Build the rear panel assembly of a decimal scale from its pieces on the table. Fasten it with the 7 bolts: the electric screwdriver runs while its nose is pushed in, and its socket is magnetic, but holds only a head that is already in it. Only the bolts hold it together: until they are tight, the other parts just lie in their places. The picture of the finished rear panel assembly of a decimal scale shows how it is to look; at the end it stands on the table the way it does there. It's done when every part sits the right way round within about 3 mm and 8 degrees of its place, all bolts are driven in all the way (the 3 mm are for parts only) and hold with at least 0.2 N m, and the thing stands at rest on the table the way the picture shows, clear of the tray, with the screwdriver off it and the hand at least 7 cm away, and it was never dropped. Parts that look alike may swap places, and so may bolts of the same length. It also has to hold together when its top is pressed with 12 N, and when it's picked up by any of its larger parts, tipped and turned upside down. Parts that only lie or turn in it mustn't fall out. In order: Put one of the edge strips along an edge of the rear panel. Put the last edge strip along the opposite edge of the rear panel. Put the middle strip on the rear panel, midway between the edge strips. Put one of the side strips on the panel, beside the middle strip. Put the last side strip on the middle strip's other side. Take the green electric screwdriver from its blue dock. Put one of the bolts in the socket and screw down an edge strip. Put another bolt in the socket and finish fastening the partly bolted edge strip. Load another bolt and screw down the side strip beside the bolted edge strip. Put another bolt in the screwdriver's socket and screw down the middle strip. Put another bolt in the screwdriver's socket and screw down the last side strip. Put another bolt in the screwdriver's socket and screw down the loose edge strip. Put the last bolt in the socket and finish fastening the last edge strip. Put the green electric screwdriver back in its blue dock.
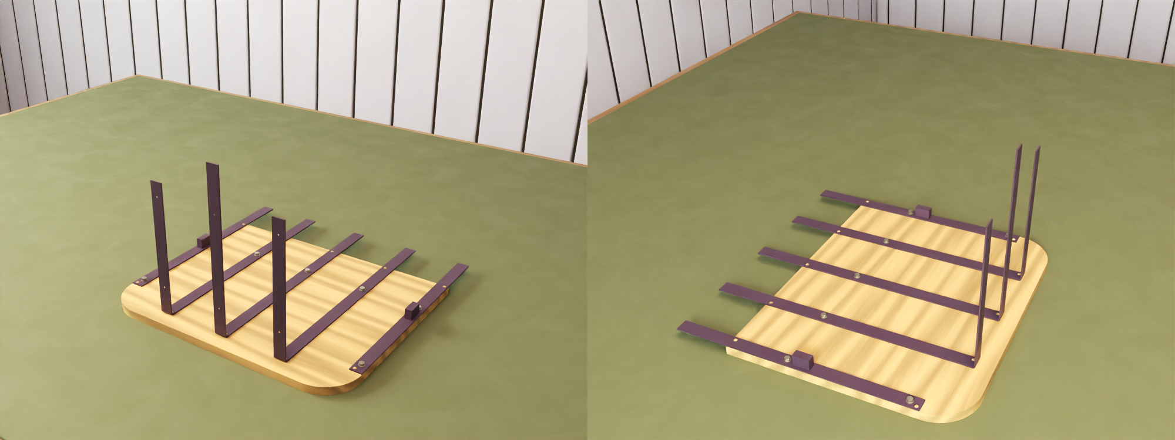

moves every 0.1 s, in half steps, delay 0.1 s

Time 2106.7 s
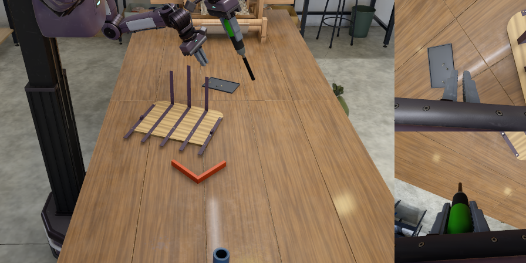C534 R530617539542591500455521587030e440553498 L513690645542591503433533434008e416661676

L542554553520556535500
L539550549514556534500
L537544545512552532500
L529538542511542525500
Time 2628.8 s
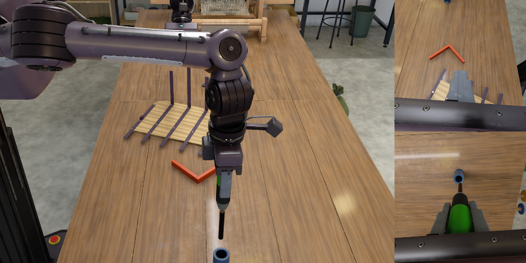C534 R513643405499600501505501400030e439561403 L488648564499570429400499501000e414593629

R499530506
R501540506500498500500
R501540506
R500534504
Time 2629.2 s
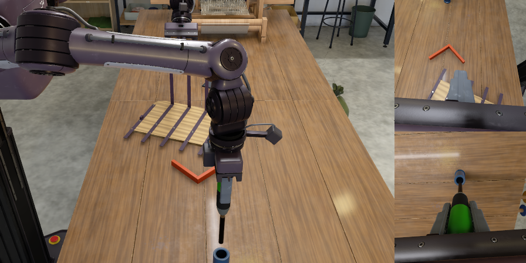C534 R514651407499600501506501400030e441565403 L488648565499570429400499501000e414593629

R498526502
R496514500
hold
hold
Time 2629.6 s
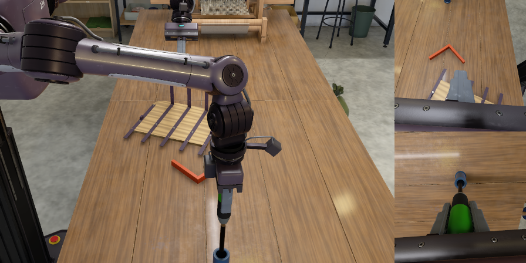C534 R514656407499600501506501400030e441567403 L488648564499570429400499501000e414593629

hold
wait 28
R496500500
R496512500
R494526499
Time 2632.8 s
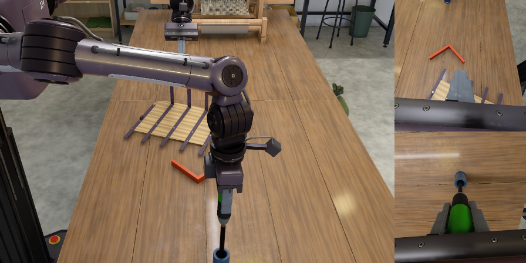C534 R514657407499600501506501400030e441568403 L488648565499570429400499501000e414593629

R494534497
R496538498
R496540500e512534503
R496540502
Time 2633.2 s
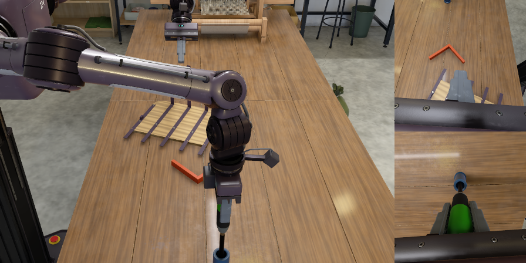C534 R514665407499600501506501400030e442573402 L488648564499570429400499501000e414593629

R496540500
R498538500
R496540500e511536507
R496538500
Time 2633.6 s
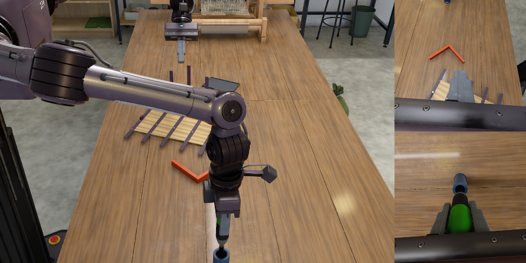C534 R514675407499600501506501400030e444579402 L488648564499570429400499501000e414593629

R496536498
R498532502
R496526502
R496518500
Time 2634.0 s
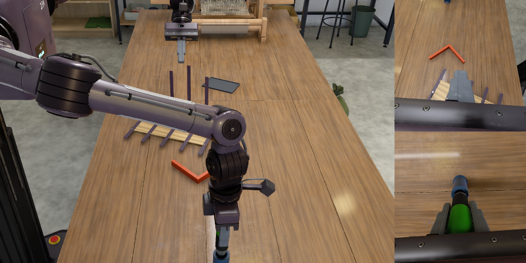C534 R514683407499600501506501400030e445584403 L488648564499570429400499501000e414593629

hold
hold
hold
R496498500
hold
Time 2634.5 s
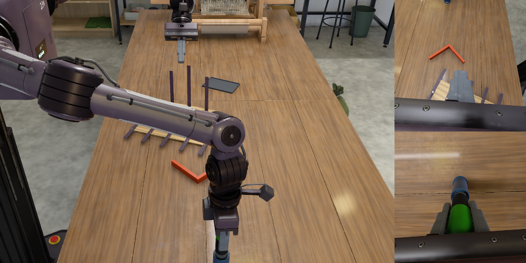C534 R514685407499600501506501400030e445584403 L488648565499570429400499501000e414593629

hold
hold
R496498500500500500525
hold
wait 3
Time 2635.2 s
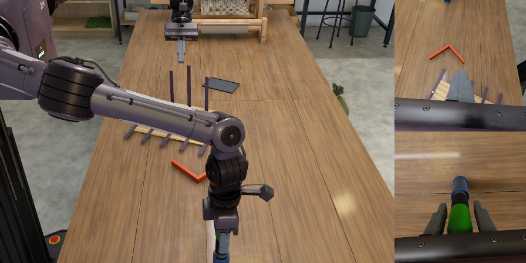C534 R514685407499600501506501400055e445584403 L488648565499570429400499501000e414593629

hold
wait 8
R496498500500500500504 L496498500500500500540
R496484500 L496498500500500500540
R498460500500500500508 L498498498500500500540
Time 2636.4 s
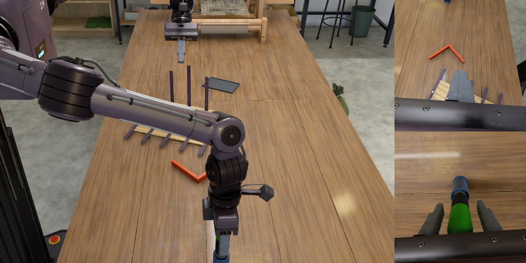C534 R514684407499600501506501400055e445584403 L488648565499570429400499501000e414593629

R498438500 L498498498500500500540
R498422500500500500505 L496498500500500500540
R498418500 L496500500500500500540
R498424502 L496500500500500500540
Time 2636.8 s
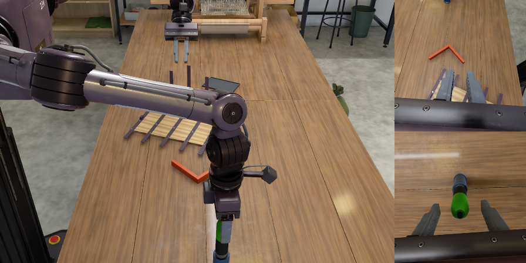C534 R514668407500600501506501400068e442576401 L488648564499570429400499501035e414593629

R496434500500500500500 L498498500
R496446500
R496464500
R498484500500500500505
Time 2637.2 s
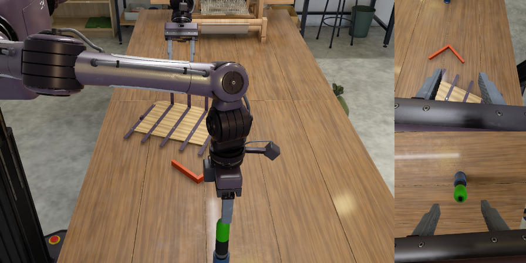C534 R514657407500600501506501400068e441571401 L488648565498570429400499501060e414593628

hold
hold
hold
R496500500500500500497
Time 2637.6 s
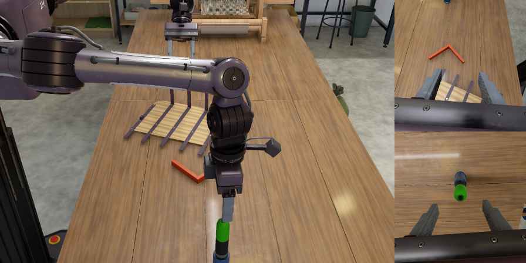C534 R514656407500600500506501400073e441571401 L488648564498570429400499501060e414593628

hold
R496498500
hold
hold
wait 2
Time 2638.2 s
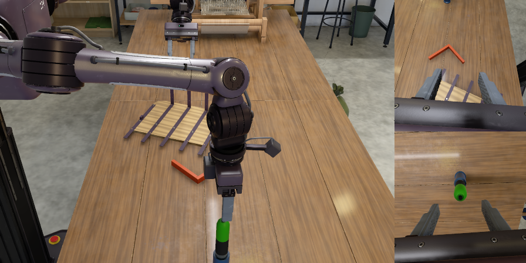C534 R514656407500600500506501400070e441571401 L488648565498570429400499501060e414593628

hold
hold
hold
hold
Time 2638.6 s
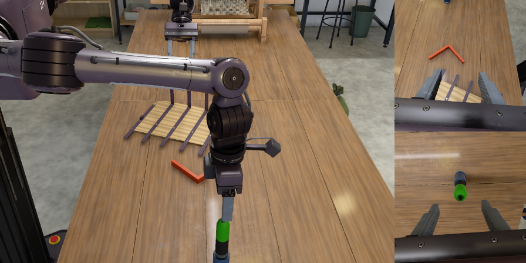C534 R514656407500600500506501400070e441571401 L488648565498570429400499501060e414593628

hold
hold
hold
hold
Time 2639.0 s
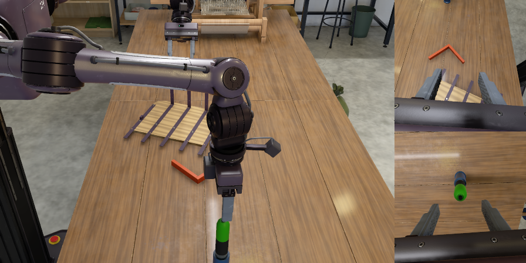C534 R514656407500600500506501400070e441571401 L488648565498570429400499501060e414593628

done
